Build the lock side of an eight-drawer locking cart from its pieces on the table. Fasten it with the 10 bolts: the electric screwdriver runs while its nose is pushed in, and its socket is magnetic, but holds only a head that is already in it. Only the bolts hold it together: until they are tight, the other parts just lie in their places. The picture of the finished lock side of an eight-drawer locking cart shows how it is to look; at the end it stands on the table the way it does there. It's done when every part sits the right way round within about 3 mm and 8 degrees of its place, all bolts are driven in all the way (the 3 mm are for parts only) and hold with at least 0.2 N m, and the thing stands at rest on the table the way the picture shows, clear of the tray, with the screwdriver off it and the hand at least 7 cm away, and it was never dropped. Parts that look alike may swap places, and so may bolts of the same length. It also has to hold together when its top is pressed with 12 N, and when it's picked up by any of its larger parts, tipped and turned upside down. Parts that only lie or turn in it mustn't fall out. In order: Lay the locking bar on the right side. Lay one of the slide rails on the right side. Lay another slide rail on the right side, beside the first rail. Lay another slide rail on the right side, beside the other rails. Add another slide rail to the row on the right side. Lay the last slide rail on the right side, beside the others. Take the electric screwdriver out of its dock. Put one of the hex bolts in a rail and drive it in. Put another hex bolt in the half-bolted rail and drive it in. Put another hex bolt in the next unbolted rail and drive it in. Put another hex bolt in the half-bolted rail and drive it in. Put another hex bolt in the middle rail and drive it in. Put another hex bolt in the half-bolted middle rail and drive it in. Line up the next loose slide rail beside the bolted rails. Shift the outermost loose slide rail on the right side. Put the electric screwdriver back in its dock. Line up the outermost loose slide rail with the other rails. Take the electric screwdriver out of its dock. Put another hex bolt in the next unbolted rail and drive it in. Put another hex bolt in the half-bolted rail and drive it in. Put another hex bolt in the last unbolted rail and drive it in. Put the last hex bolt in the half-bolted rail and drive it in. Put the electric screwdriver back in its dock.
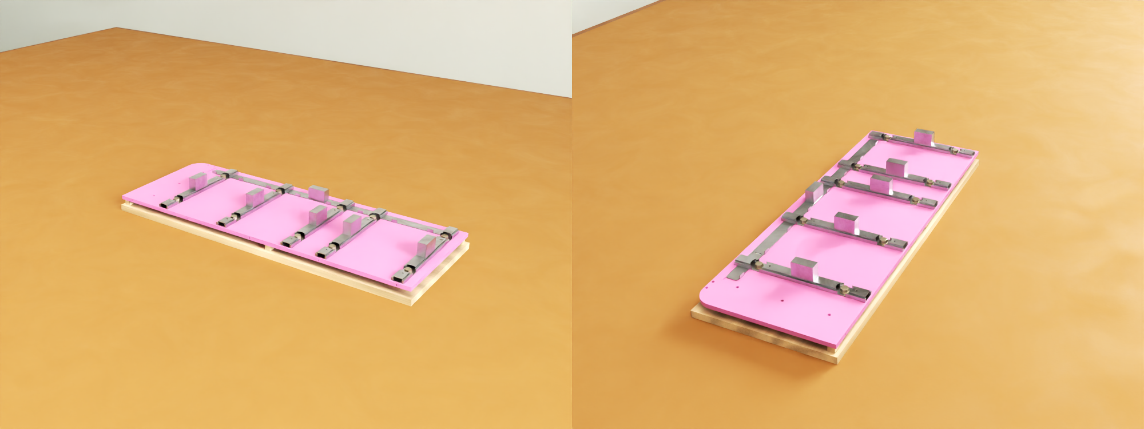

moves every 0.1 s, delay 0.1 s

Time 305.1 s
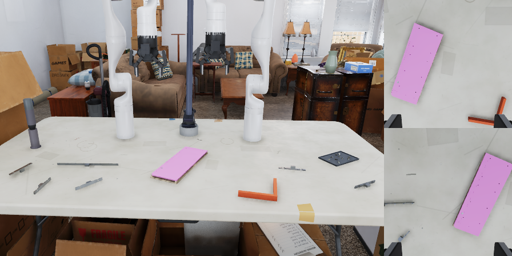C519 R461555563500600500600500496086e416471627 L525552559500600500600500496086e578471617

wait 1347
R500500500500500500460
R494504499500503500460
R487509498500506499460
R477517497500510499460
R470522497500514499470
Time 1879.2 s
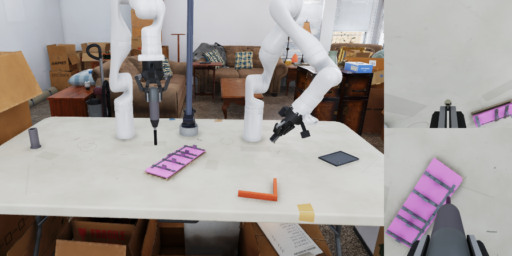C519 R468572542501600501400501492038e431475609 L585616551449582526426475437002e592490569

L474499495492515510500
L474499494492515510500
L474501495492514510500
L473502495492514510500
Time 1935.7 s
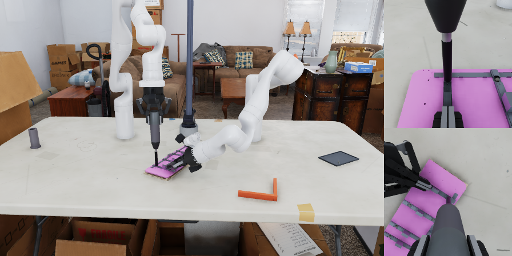C519 R468595539501600501400501493038e435478601 L482638531427553542551501586000e586541531

hold
hold
hold
hold
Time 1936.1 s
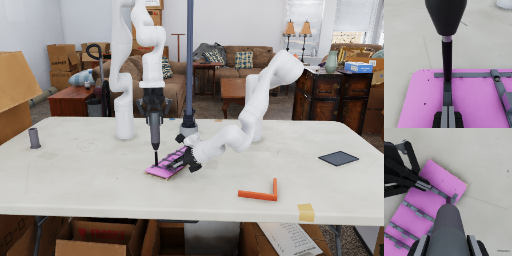C519 R468595539500600500400500493038e435478601 L482638531427553542551501586000e586541531

R499504500
hold
hold
R500504500
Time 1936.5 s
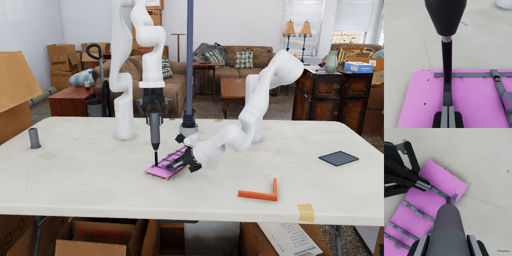C519 R468595539501600501400501493038e435478601 L482638531427553542551501586000e586541531

hold
hold
hold
hold
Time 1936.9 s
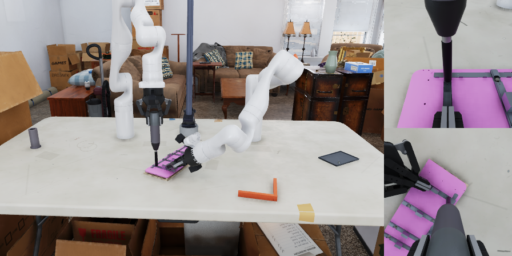C519 R468595539501600501400501493038e435478601 L482638531427553542551501586000e586541531

R500504501
hold
hold
R500504500
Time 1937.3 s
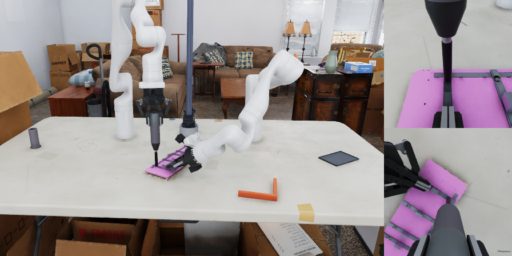C519 R468595539501600500400501493038e435478601 L482638531427553542551501586000e586541531

hold
hold
hold
R500504500
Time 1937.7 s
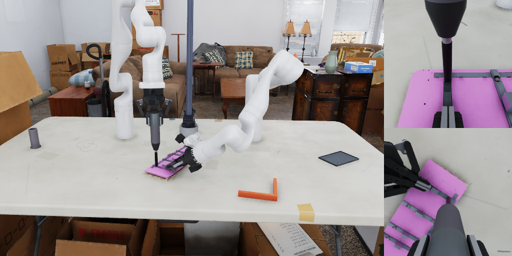C519 R468596539501600501400501493038e435478601 L482638531427553542551501586000e586541531

hold
R500504501
hold
hold
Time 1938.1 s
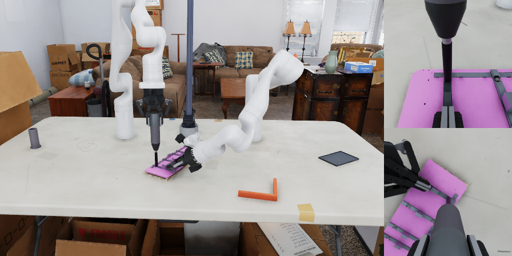C519 R468596539500600501400501493038e435478600 L482638531427553542551501586000e586541531

hold
hold
hold
hold
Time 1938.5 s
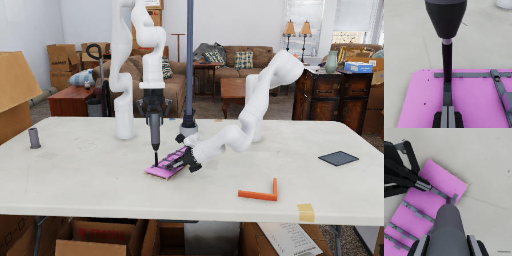C519 R468596539500600500400500493038e435478601 L482638531427553542551501586000e586541531

hold
hold
hold
hold
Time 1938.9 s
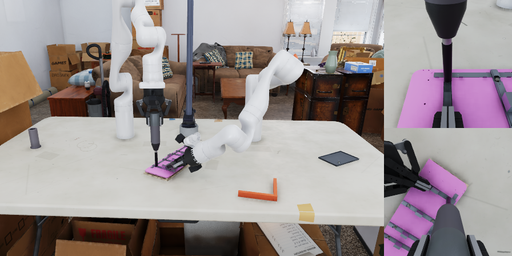C519 R468596539500600500400500492038e435478601 L482638531427553542551501586000e586541531

R500503500
hold
hold
hold
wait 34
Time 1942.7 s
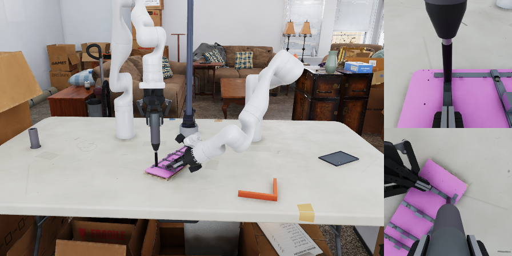C519 R468596539500600501400500493038e435478600 L482638531427553542551501586000e586541531

hold
hold
hold
hold
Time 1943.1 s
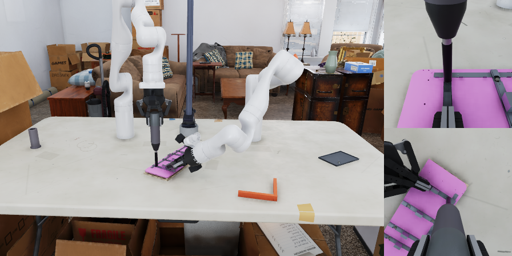C519 R468596539500600501400500493038e435478600 L482638531427553542551501586000e586541531

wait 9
R500501500
R500498500
R500495501
R500493501
R500490501
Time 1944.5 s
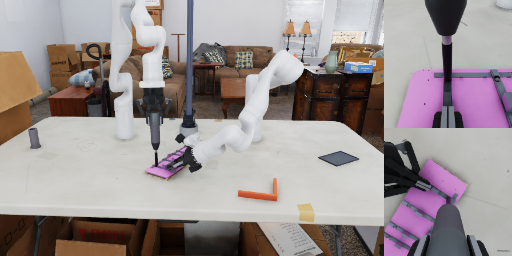C519 R468595539500600500400501493038e435478601 L482638531427553542551501586000e586541531

R500487500 L502509499500500499509
R500487501 L502505499
R500488502 L501499500
R500490503 L504490498499499498500
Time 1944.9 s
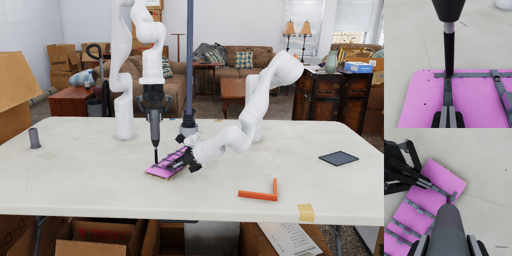C519 R468591540500600501400500493038e434478602 L482638531427553543551501586001e586541531

R500495501 L509480494500499498507
L518473488502497496500
L529475483505494491500
L539479484506492488500
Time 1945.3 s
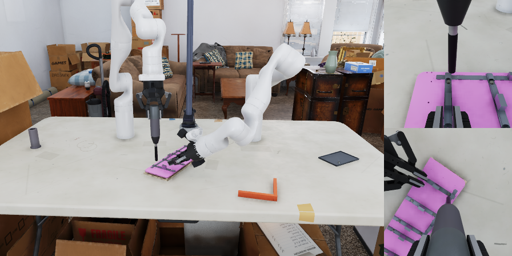C519 R468589541501600501400501493038e433477604 L487629528428556541547497588010e589530535

L546483490507491487500
L552490498508490486500
L553494504508489486500e511468521
L553497509507489487500
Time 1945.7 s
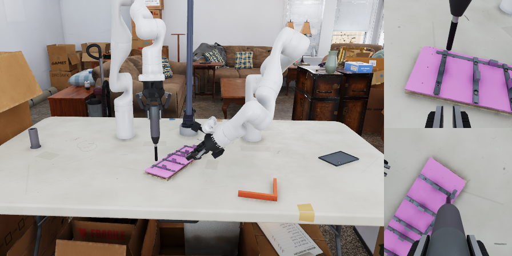C519 R468589541501600501400501493038e433477604 L507623525434565538532479592010e594517544

L554498512506489487500
L554499512506489487500
L552499512506488487500
L552500512506488487500
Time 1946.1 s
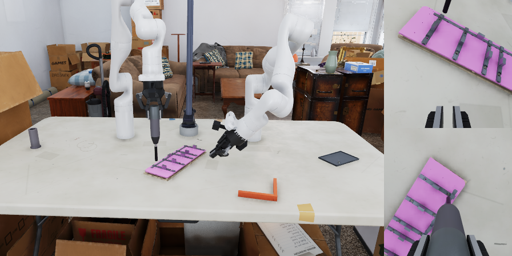C519 R468589541501600501400501493038e433477604 L527623529440572534514468594010e598508551

L553500512506487487500
L553500513505487487500e501479522
L552499512504487487500
L551499512504487488500
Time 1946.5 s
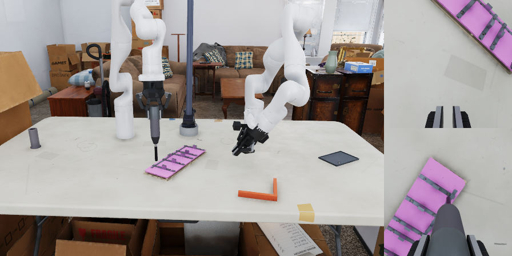C519 R468589541501600501400501493038e433477604 L550623534448580529489460591010e601498561

L553500510504486488500
L553500511504486488500
L553499513503486488500
L552499513503485489500
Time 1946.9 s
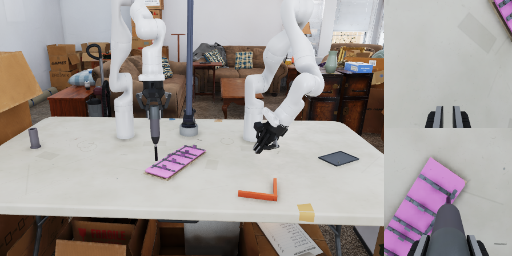C519 R468589541501600501400501493038e433477604 L574623540458588524461459582010e603491572

L552499513503485489500
L552498511502485489500
L553498511501485489500
L554498511501485489500
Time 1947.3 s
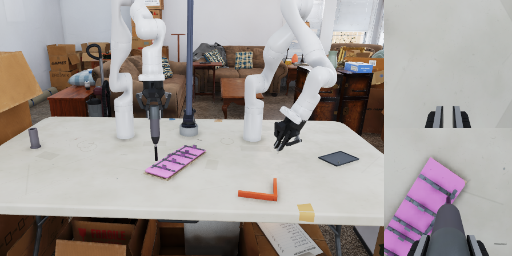C519 R468589541501600501400501493038e433477604 L594622545466592519440463571010e604488577

L553498512501485490500
L552498512501484490500e501495509
L552499512500484490500
L552498511499484490500
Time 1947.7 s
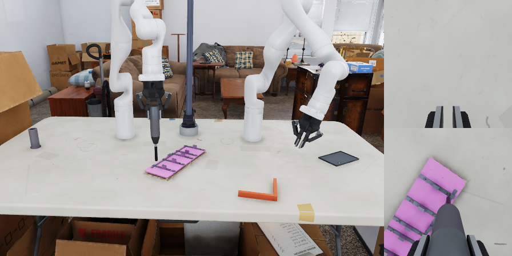C519 R468589541501600501400501493038e433477604 L616621550476596513421472554010e606485582

L552498512499483491500
L553499512499483491500
L554501513498484491500
L553506512498484491500
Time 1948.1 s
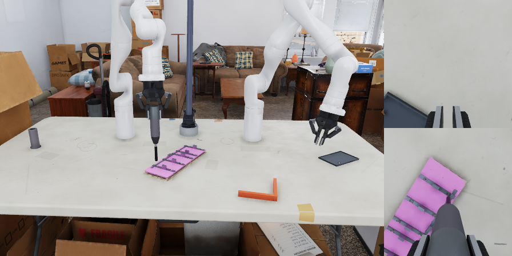C519 R468589541501600501400501493038e433477604 L641621556487599507406486531010e610485586

L550514511497483492500
L537525507497484493500
L522534504497487493500
L507535501498492495500
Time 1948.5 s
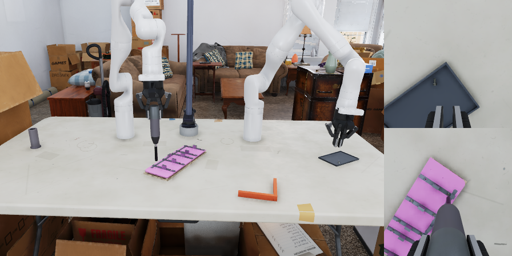C519 R468589541501600501400501493038e433477604 L660628560497600501400497508010e618489583

L502529500
L499518499
L498508500500500500500
hold
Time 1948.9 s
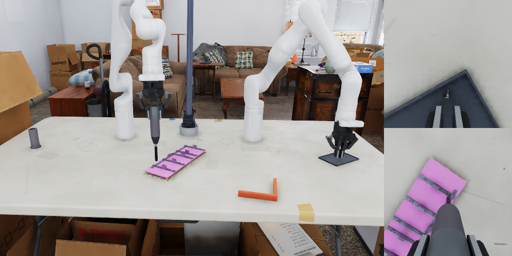C519 R468589541501600501400501493038e433477604 L661638560500600500400500503010e622493579

hold
hold
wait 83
L501501499
L501504498e500504495
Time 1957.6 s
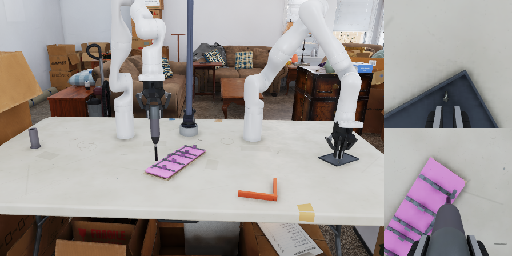C519 R468589541501600501400501493038e433477604 L661639560500600500400500503010e622493579

L501507497
L500507498
L501505499
L500504500
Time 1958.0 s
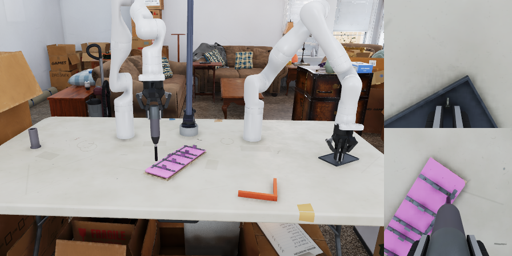C519 R468589541501600501400501493038e433477604 L661641559500600500400500503010e623495577

L500504500
L499503500
L500502500
hold
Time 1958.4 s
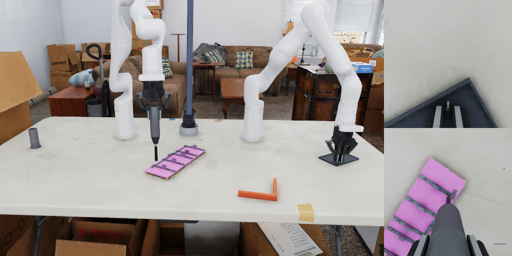C519 R468589541501600501400501493038e433477604 L661642559500600500400500503010e623496577

L500501500
hold
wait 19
L500501500500500500497
hold
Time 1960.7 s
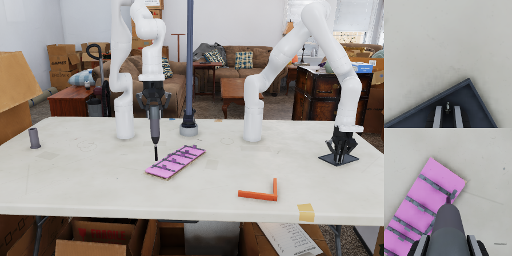C519 R468589541501600501400501493038e433477604 L661642559500600500400500503010e623496576

hold
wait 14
L500498501
L499494502
L498492506
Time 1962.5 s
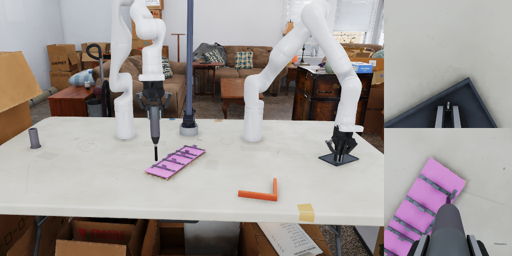C519 R468589541501600501400501493038e433477604 L661642559500600500400500503007e623495577

L495494510
L495498512
L495501510
L497504506
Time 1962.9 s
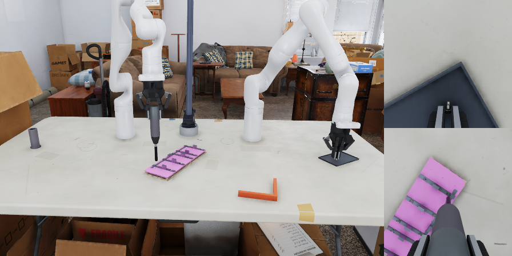C519 R468589541501600501400501493038e433477604 L659640563500600500400500503007e622493580

L499506503
L499506501
L500504500
hold
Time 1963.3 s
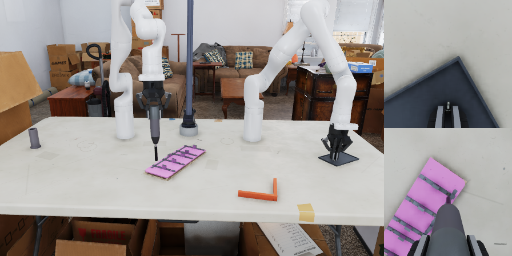C519 R468589541501600501400501493038e433477604 L659642564500600500400500503007e623493580

hold
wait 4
L500501500500500500506
hold
hold
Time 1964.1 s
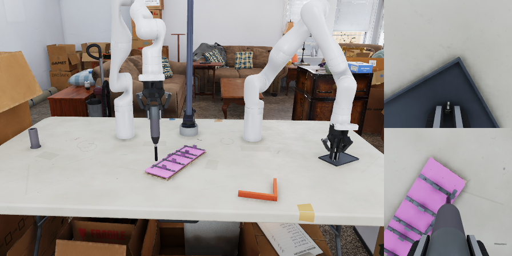C519 R468589541501600501400501493038e433477604 L659642564500600500400500503013e623494580

hold
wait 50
L499499500
L499495501500498500500
L500492501500494500497
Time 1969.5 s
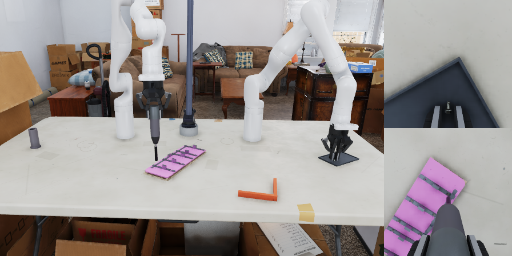C519 R468589541501600501400501493038e433477604 L658642564500600500400500502013e623493580

L501493500499488500500
L500496499500483500500
L499498499500481500500
L499499499500481500500
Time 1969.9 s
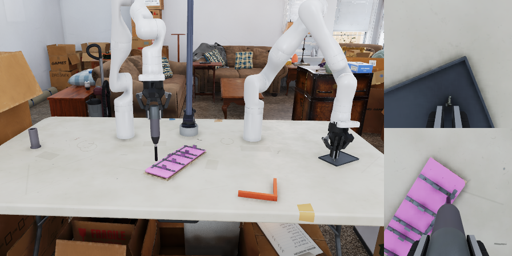C519 R468589541501600501400501493038e433477604 L658640564500600500401500483009e620492579

L500499501500481500500
L500499499500481500500
L500500499500481500500
L500500498500481500500
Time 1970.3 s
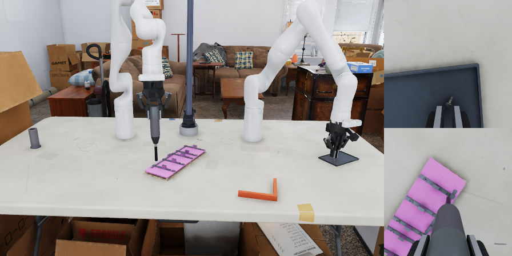C519 R468589541501600501400501493038e433477604 L659639564500600499409500459009e618493577

L500500498500481500500
L501499499500481500500e491504489
L500500499501481500500
L500500499500481500500
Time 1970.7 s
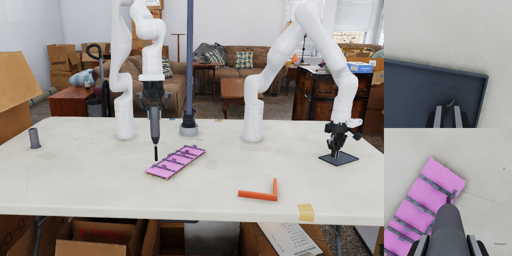C519 R468589541501600501400501493038e433477604 L659639564500600499424499436009e615494573

L499500498500481500500
L500499499500481500500
L500500498500481500500
L501500499500481500500
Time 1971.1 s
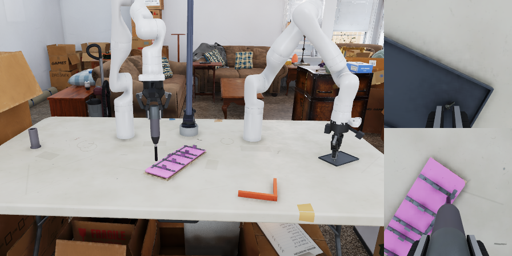C519 R468589541501600501400501493038e433477604 L658639563500600499448499415009e612496569

L500500499500481500500
L500500499500481500500
L499500499501481500500
L500500499501481500500
